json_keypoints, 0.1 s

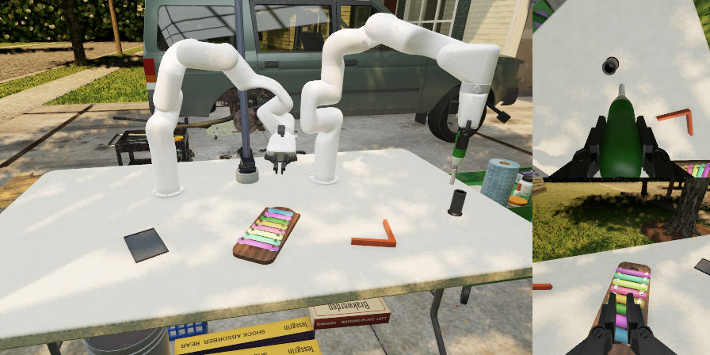R 303 77 939, 90 -27 -34, -29 -96 0, 12. L 426 644 1040, -1 1 -100, 83 -56 -1, 35. Camera 1308 -144 1360, -90 16 -41, 17 99 0
{"right": {"points": [194.7, 109.9, 979.8, 307.2, 92.7, 938.5, 298.0, 62.1, 938.6]}, "left": {"points": [426.9, 642.8, 1159.7, 448.6, 628.3, 1039.3, 402.9, 659.3, 1040.0]}}

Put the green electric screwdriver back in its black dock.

{"left": {"points": [418.6, 681.7, 1153.7, 427.2, 678.4, 1033.6, 410.0, 688.6, 1033.7]}}
